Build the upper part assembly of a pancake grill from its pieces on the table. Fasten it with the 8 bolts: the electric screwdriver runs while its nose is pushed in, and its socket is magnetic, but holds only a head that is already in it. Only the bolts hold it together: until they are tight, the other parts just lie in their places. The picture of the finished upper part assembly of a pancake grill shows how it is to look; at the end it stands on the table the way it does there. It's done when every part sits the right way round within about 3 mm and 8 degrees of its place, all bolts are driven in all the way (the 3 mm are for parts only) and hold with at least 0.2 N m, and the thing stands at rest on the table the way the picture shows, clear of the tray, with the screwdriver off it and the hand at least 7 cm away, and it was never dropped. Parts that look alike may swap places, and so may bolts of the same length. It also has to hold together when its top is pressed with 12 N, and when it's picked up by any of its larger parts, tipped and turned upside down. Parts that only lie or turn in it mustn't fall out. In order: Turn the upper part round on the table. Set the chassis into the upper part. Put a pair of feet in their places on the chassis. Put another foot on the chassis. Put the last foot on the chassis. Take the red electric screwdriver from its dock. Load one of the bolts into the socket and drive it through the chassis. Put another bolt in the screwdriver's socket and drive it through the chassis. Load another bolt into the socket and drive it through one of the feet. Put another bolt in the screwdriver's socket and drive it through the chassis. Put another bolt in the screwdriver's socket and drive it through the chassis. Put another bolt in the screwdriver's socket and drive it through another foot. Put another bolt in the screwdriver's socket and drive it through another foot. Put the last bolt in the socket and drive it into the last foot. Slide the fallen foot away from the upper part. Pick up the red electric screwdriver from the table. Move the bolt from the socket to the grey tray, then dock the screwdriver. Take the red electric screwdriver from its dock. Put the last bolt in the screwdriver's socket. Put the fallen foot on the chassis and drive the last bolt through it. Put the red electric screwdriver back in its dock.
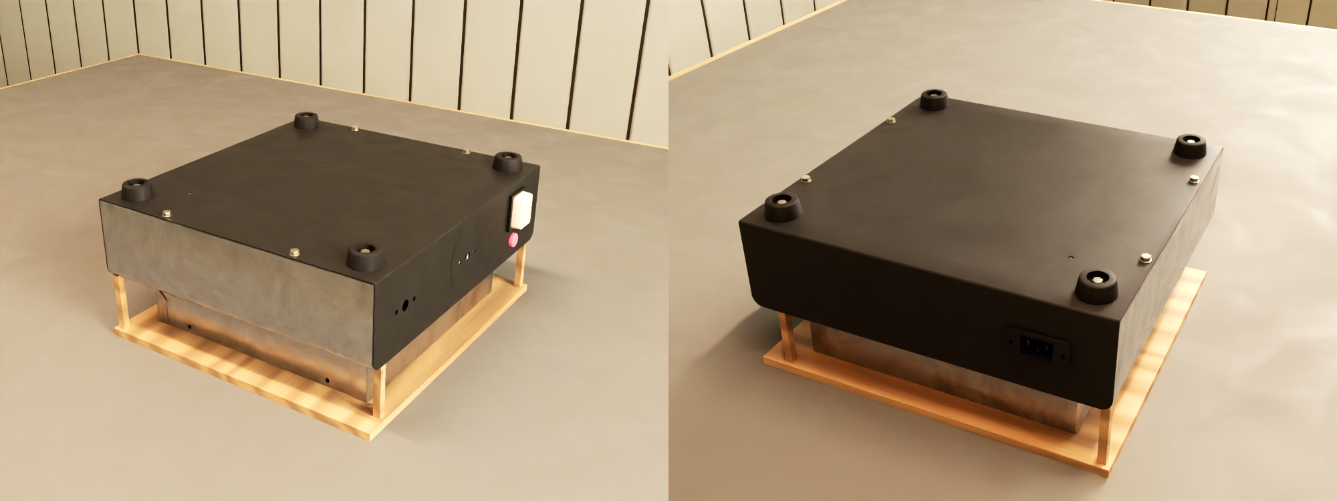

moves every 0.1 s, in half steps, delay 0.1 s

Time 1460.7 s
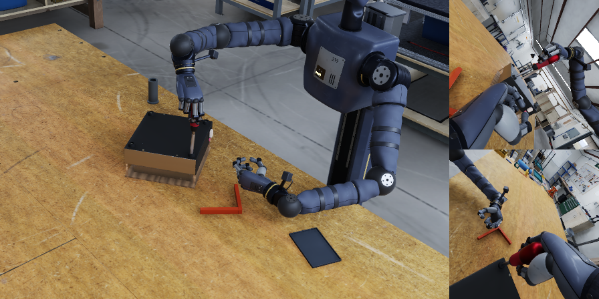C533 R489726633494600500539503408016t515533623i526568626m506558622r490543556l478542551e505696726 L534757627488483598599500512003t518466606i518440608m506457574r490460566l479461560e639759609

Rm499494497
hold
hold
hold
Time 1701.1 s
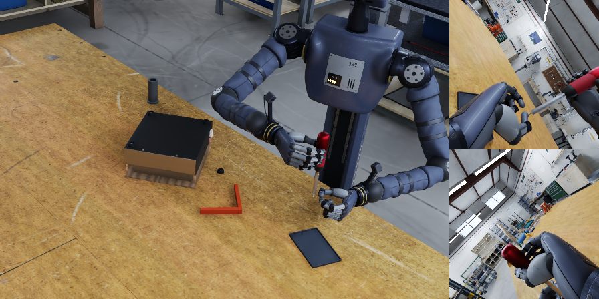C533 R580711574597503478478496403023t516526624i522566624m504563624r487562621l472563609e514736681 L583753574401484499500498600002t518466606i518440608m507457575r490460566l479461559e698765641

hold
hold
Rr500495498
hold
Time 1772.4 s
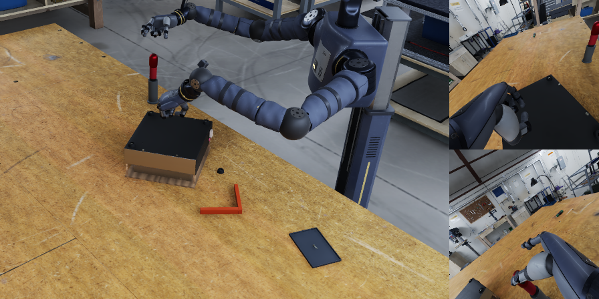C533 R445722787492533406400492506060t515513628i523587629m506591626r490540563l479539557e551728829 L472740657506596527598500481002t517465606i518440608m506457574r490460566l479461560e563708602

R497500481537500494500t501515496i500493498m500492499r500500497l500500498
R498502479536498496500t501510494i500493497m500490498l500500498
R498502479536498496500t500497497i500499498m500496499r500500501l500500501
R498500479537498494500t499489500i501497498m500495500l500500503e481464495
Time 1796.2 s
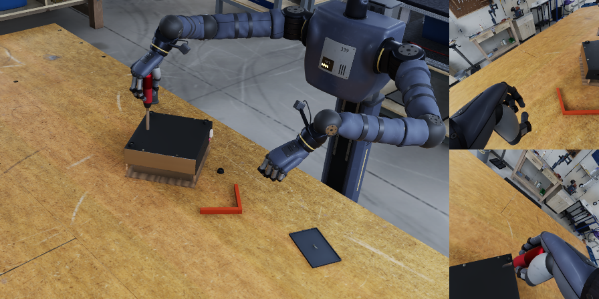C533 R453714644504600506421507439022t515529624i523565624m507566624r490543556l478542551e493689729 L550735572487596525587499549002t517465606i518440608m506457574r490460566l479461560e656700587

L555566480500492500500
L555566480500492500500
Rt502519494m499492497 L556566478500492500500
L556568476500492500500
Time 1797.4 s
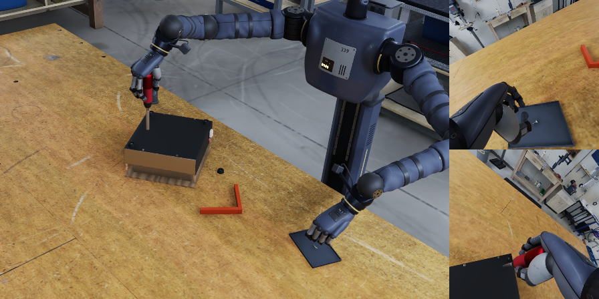C533 R453714644504600506421507439022t515529624i523565624m506566624r490543556l478542551e493689729 L585777557483596522577499563002t517465606i518440608m506457574r490460566l479461560e683711594

L522522494
L511510497
Rt501519494
hold
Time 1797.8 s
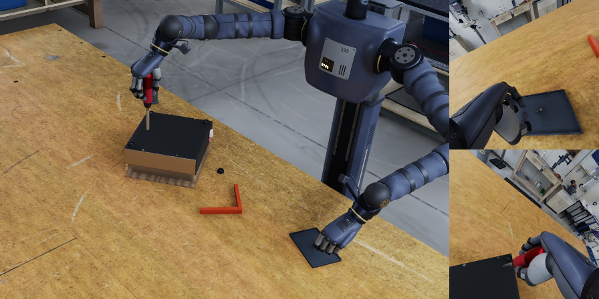C533 R453714644504600506421507439022t515529624i523565624m506566624r490543556l478542551e493689729 L590782555482596521576500565002t517465606i518440608m506457574r490460566l479461560e685712595

hold
hold
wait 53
L499502504
L498504508
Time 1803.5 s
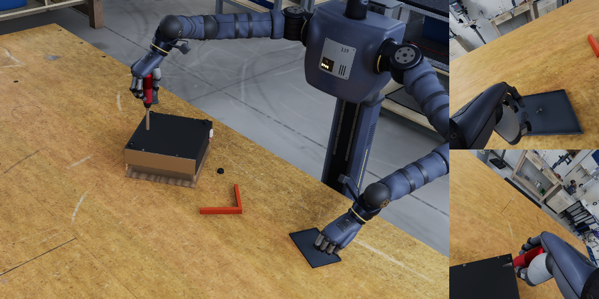C533 R453714644504600506421507439022t515529624i523565624m506566624r490543556l478542551e493689729 L590783555482596521576500565002t517465606i518440608m506457574r490460566l479461560e685712595

L494510513
L489516516500498500500
L488520520
L488522522500498500500
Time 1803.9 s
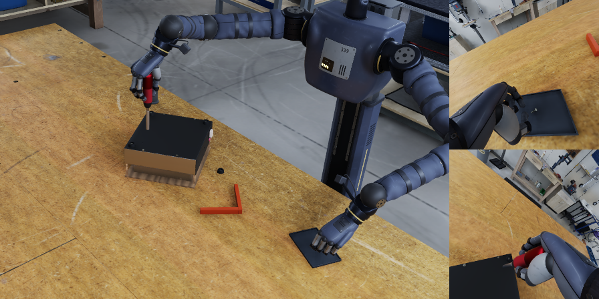C533 R453714644504600506421507439022t515529624i523565624m506566624r490543556l478542551e493689729 L588785558482596521575500566002t517465606i518440608m506457574r490460566l479461560e684713595

L491520518
L492516512
L496512505
L499510502
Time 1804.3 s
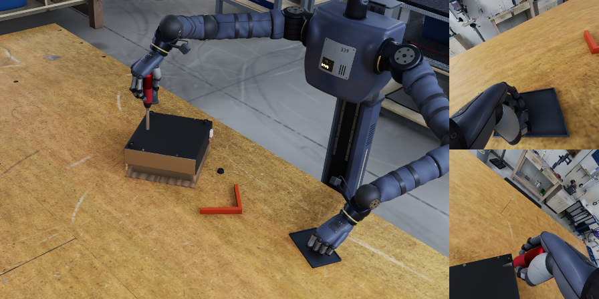C533 R453714644504600506421507439022t515529624i523565624m506566624r490543556l478542551e493689729 L586789561482596521575500566002t517465606i518440608m506457574r490460566l479461560e683716596

L500508500
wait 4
L502504501t501501501
hold
hold
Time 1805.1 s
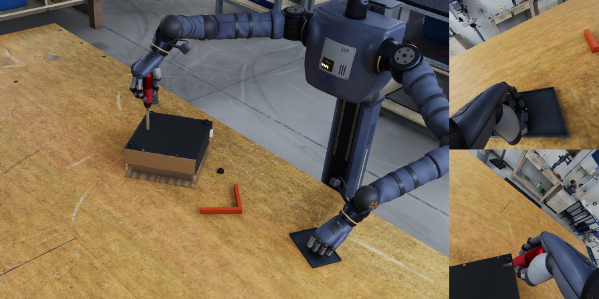C533 R453714644504600506421507439022t515529624i523565624m506566624r490543556l478542551e493689729 L586790561482596520575500566002t518465606i518440607m506457574r490460566l479461560e682716596

Lt500496501i500505501
hold
hold
R501498498 Li501505500
Lt500499500i501505500
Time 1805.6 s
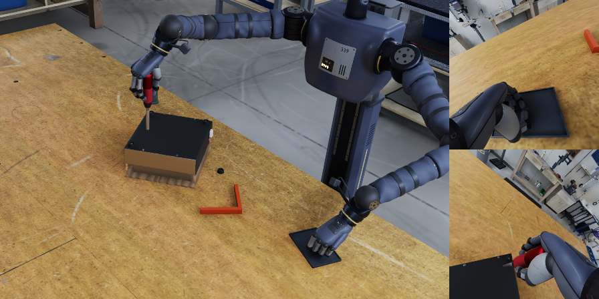C533 R453714644504600506421507439022t515529624i523565624m506566624r490543556l478542551e493689729 L586790561482596520575500566000t518462607i519444608m506457574r490460566l479461560e682716596

Lt500498500
Lt500499499i500502499
Lt500497498i500503498m500500498r500500498l500500498
Li500504497m500500497r500500497
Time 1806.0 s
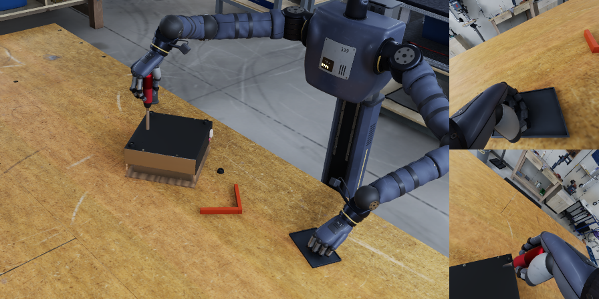C533 R453714644504600506421507439022t515529624i523565624m506566624r490543556l478542551e493689729 L586790561482596520575500566000t518461606i519448608m506457574r490460566l479461560e683716596

Lt500495497i501505497l500500497
Lt500494497i501506497m500500497r500500497
Lm500500497r500500497l501499498
L502500501t500493497i501507496m500500497r500500497l501499498
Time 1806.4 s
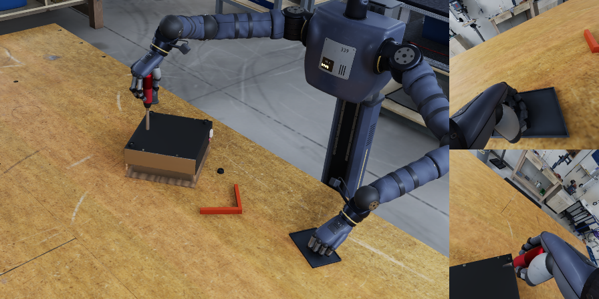C533 R453714644504600506421507439022t515529624i523565624m506566624r490543556l478542551e493689729 L586790561482596520575500566000t518461606i519448608m506457571r490460563l479461557e682716596

L502496501t501492496m500500497r500500497l501499498
L502488501i502508495m500500497r500500497l500500498
Rt500519494 L500482500t501491495m500500497l500500498
L500480500i502509494r500499498l500500498e503486497
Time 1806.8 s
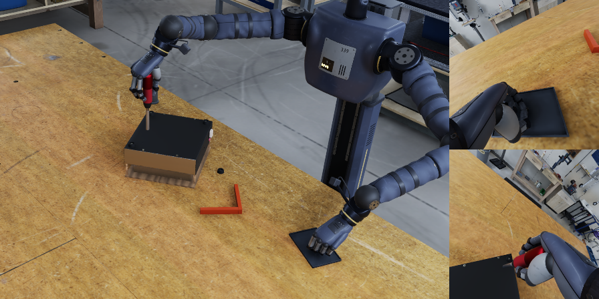C533 R453714644504600506421507439022t515529624i523565624m506566624r490543556l478542551e493689729 L586789561482596521575500566000t518461606i519448608m506457567r490460560l479460554e683716596

L500484500m500499498l500499498
Rt501519494 L500488500r499499498
Lr499499498
Lm500499499l500499499
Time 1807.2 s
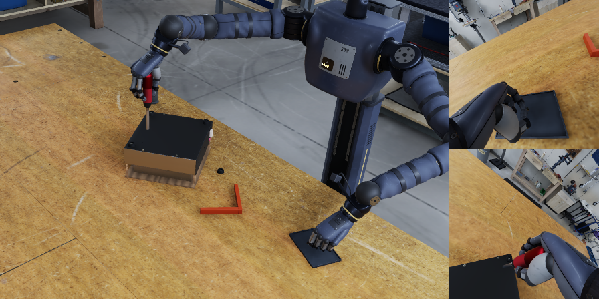C533 R453714644504600506421507439022t514529624i523565624m506566624r490543556l478542551e493689729 L586786561482596520575500566000t518460606i519448608m506456564r490459557l479459552e683714595

Lr500499499
Lr500499499
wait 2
L499498504502500501500t501489494i502511493
L495496509505500504500t501488493
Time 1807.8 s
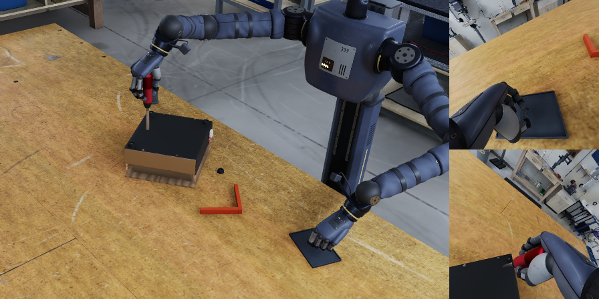C533 R453714644504600506421507439022t515529624i523565624m506566624r490543556l478542551e493689729 L586786561482596521575500566000t518460606i519448608m506455563r490457556l478458551e683714595

L490490520510500509500
R502498501 L486486538515500512500i502511492
R508498500500498500500t502519494 L480482550520502516500
R522498502500494500500 L473478561526502520500
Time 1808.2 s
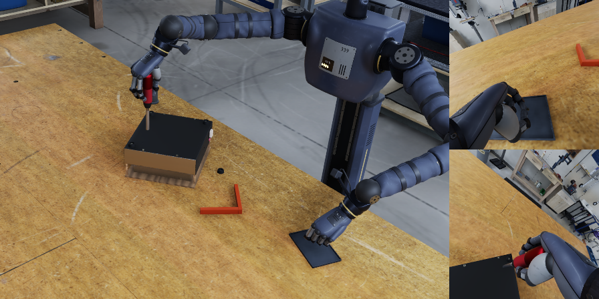C533 R453714644504600506421507439022t515529624i523565624m506566624r490543556l478542551e493689729 L583783567476593529575499566000t518460606i519448608m506455563r490457556l478458551e684714596

R541498501500488500500 L469478568529502523500
R562498500500482500500 L468476570529502524500
R581498499500478500500 L468478570529502524500
R594498499500474500500 L466478571530504525500
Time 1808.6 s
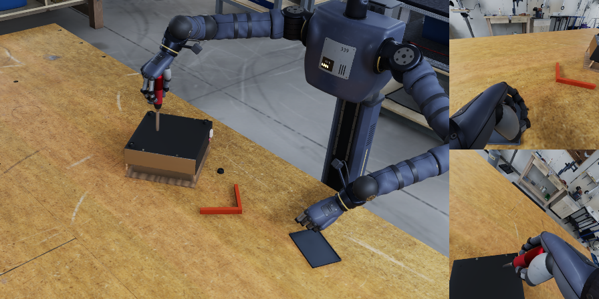C533 R464714644503600506428507431022t515529624i523565624m506566624r490543556l478542551e493691732 L575778582462580547576498565000t518460606i519448608m506455563r490457556l478458551e686716597

R601498497501472498500 L465480573531504523500
R603498495499472498500 L465480575529502523500
R601500495499472498500e501502504 L465480575529502523500e495536517
R599500494501470498500 L465480573530502525500
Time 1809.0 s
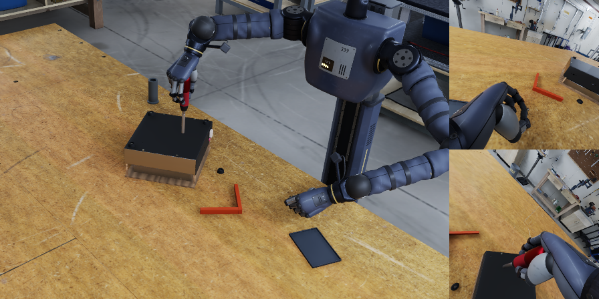C533 R485715643502600506443506418022t515529624i523565624m506566624r490543556l478542551e493693735 L567773599451560563578497563000t518460606i519448608m506455563r490457556l478458551e685723600

R597498494501470498500 L466480571530502525500
R601500495501472498500 L466480570529502523500
R602500499500472500500 L464480571529504523500
R604500500500472500500 L465480575529504524500
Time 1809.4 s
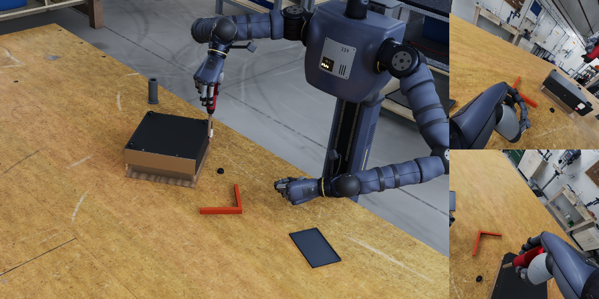C533 R506715642502600507462507408022t515529624i523565624m506566624r490543556l478542551e493694734 L559768614444535575579497561000t518460606i519448608m506455563r490457556l478458551e683734607

R602500499501472498500 L467480576530502525500
R602500499501470498500 L465478573531502523500e472560557
R598500498501472498500 L464478571529502523500
R592504498501474498500 L466478570527502522500
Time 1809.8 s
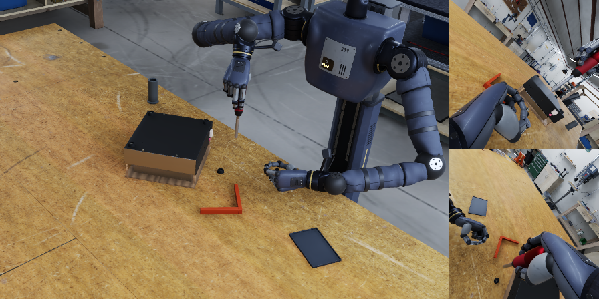C533 R528715642500600507483507402022t515529624i523565624m506566624r490543556l478542551e494695728 L552762631442508581581498559000t518460606i519448608m506455563r490457556l478458551e678748618

R579506499499478498500 L471482567526502520500
R558508499498484499500e506502479 L475486553520502516500t502488493
R537508502500490500500 L482490536515500512500
R518506501500494500500 L492494521509500507500
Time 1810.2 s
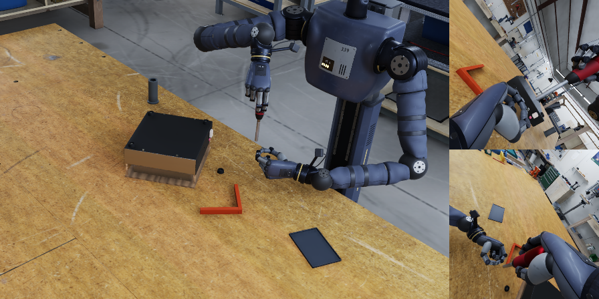C533 R543717641499600506497506400022t515529624i523565624m506566624r490543556l478542551e496696722 L545758643443486581582500557000t518460606i519448608m506455563r490457556l478458551e671758632

R506506502 L497498510
hold
R500498500501500498500
hold
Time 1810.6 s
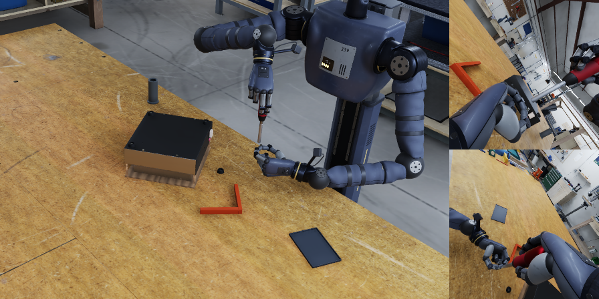C533 R544718642500600507498507400022t515529624i523565624m506566624r490543556l478542551e496697721 L545757645443483581582500557000t518460606i519448608m506455563r490457556l478458551e669760636

hold
Lt502487491i503513491
Lt503482487i504517486
Lt503481486i504518486
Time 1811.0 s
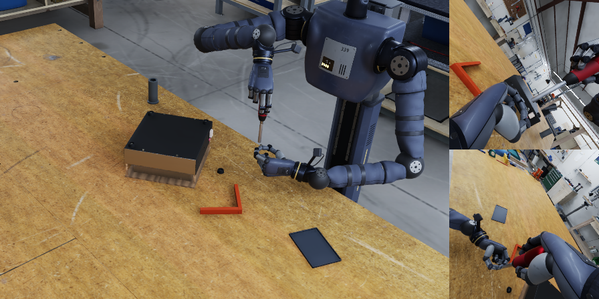C533 R544718642500600507499507400022t515529624i523565624m506566624r490543556l478542551e496697721 L545757645443483581582500557000t518460606i519448608m506455563r490457556l478458551e669760636

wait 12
Rt502518494
hold
hold
Ri499489496
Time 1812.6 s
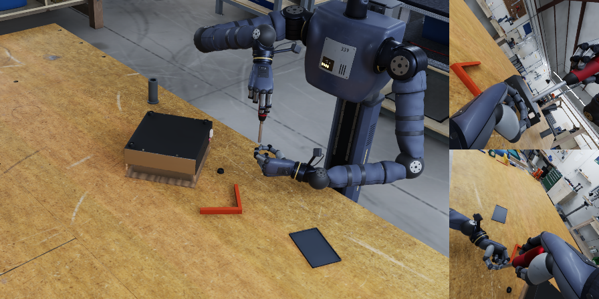C533 R544718642500600507499507400022t515529624i523565624m506566624r490543556l478542551e496697721 L545757645443483581582500557000t518460606i519448608m506455563r490457556l478458551e669760636

hold
hold
Ri499490497
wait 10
R501500502
R505502505
R506504508
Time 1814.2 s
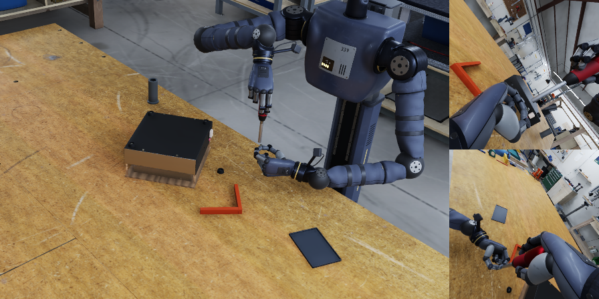C533 R544718642500600507499507400022t515529624i523565624m506566624r490543556l478542551e496697721 L545757645443483581582500557000t518460606i519448608m506455563r490457556l478458551e669760636

R508508510
R506510510
R504510507 L500498500
R503508505500496500500
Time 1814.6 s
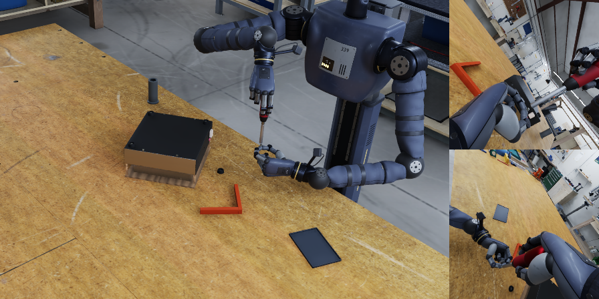C533 R546720644500600507499507400022t515529624i523565624m506566624r490543556l478542551e496698722 L545757645443483581582500557000t518460606i519448608m506455563r490457556l478458551e669760636

R501506502500490500500
R500504500500482500500
R500500500500476500500
R502500501500470500500
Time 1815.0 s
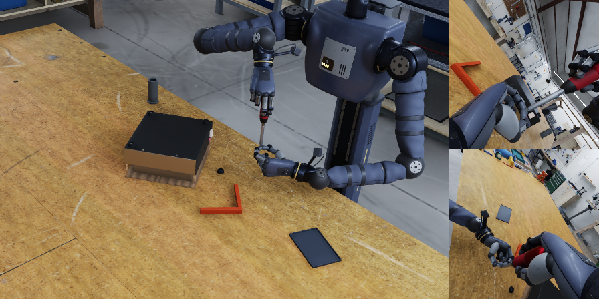C533 R546722644500600507506507400022t515529624i523565624m506566624r490543556l478542551e496700724 L545757645443483581582500557000t518460606i519448608m506455563r490457556l478458551e669760635

R502500501500464500500
R502500501500462500500
R500500500500462500500
R500500500500462500500
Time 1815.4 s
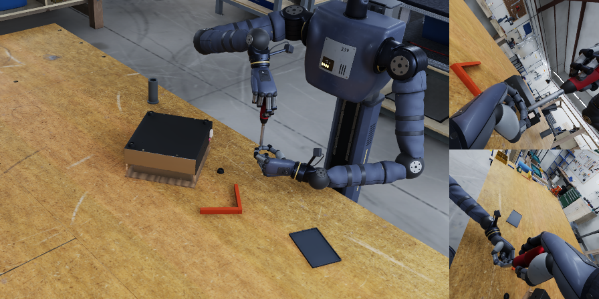C533 R546722644498600507531507405022t515529624i523565624m506566624r490543556l478542551e496701725 L545757645443483581582500557000t518460606i519448608m506455563r490457556l478458551e669760636

R502500501500462500500
R502500501500462500500
R500500500500462500500
R500500500500464500500
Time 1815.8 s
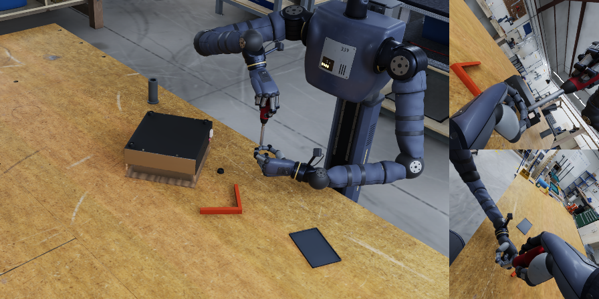C533 R546722644496600506556507417022t515529624i523565624m506566624r490543556l478542551e496702724 L545757645443483581582500557000t518460606i519448608m506455563r490457556l478458551e669760636

R499500502500464500500
R502500501500462500500i498489497
R502500501500462500500
R502500501500462500500
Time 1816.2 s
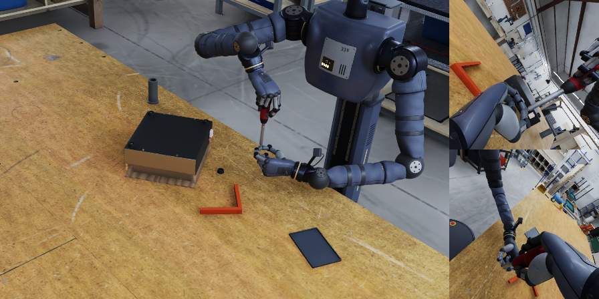C533 R546722644495600504577507436022t515529624i523565624m506566624r490543556l478542551e497703721 L545757645443483581582500557000t518460606i519448608m506455563r490457556l478458551e669760636

R502500501500462500500
R500500500500466500500
R500500500500470500500e505494483
R500500500500478500500
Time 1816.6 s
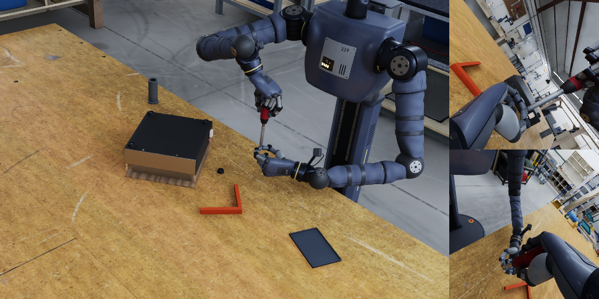C533 R546722644494600503591507459022t515529624i523565625m506566624r490543556l478542551e499703716 L545757645443483581582500557000t518460606i519448608m506455563r490457556l478458551e669760636

R502498501500484500500
hold
hold
R500498500500500500500
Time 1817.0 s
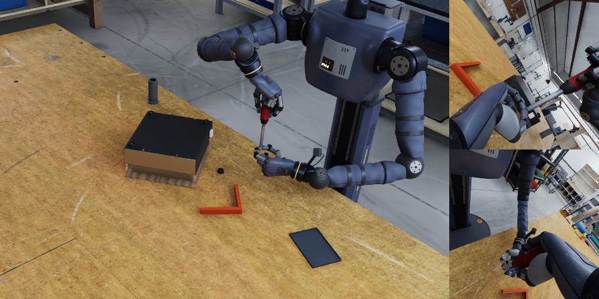C533 R546722644494600502596507471022t515528624i523565625m506566624r490543556l478542551e499702714 L545757645443483581582500557000t518460606i519448608m506455563r490457556l478458551e669760635

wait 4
Rm500493498
Rt501519494
hold
hold
Ri499489496
hold
hold
hold
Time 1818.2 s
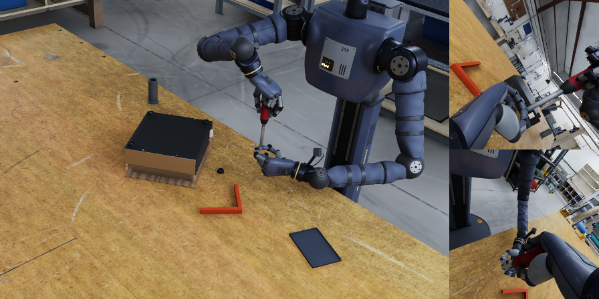C533 R546722644494600502595507471022t515529624i523564624m506566625r490543556l478542551e500702714 L545757645443483581582500557000t518460606i519448608m506455563r490457556l478458551e669760635

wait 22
Lt503481487i504517487
Lt502491494i502509494
Lt500501500i500501500
Lt500502500i500499500
Lt500503500i500497500
Rm500492497 Lt500504500i500495500
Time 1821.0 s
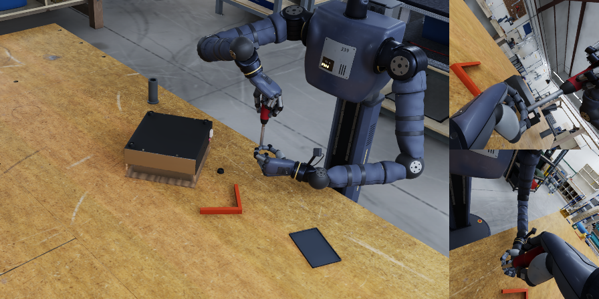C533 R546722644494600502596507471022t515529624i523564624m506566625r490543556l478542551e500702714 L545757645443483581582500557000t518461606i519448608m506455563r490457556l478458551e669760635

Lt500504500i499493500m500501503r500501502l500501502
Lm500500506r500501504l500501503
Lm500500506r500503505l501503504
Lm500500504r500501506l501502505
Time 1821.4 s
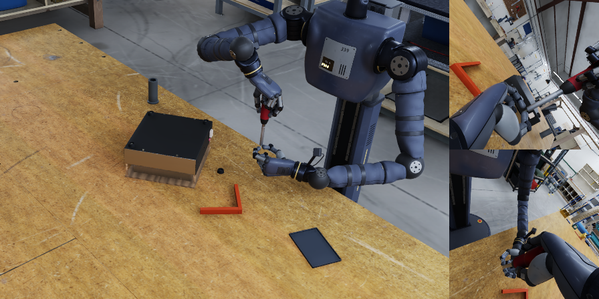C533 R546722644494600502596507471022t515528624i523564624m507566625r490543556l478542551e500702714 L545757645443483581582500557002t518465606i518441608m506456566r490458558l478459552e669760635

Lm500500502l500500503
Lm500500502r500499503l500500503
Lm500500502r500500502
Lm500500502r500500502l500500502
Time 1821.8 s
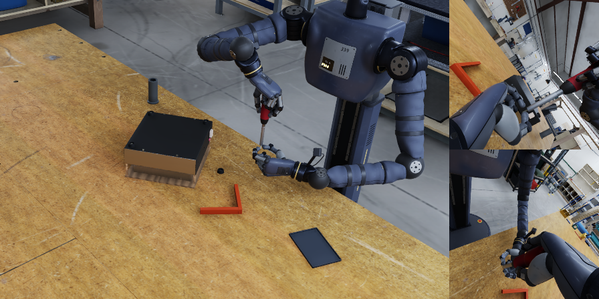C533 R546722644494600502596507471022t515528624i523564624m507566625r490543556l478542551e500702714 L545757645443483581582500557003t518466606i518440608m506456571r490459564l479461558e669760635

R500494500 Lm500500502l500500502
R500488500 Lm500500502r500500501
R502482501 Lm500500502
R502480501
R499478502 Lm500500501
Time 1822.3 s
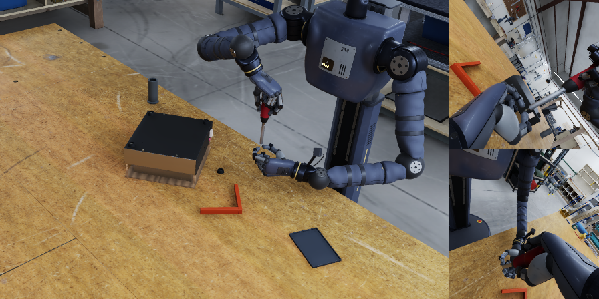C533 R546720644494600502596507471022t515528624i523564624m507566625r490543556l478542551e500702714 L545757645443483581582500557003t518466606i518440608m506456573r490460566l478461560e669760635

R499480502
R502484501
R502490501t502518495
hold
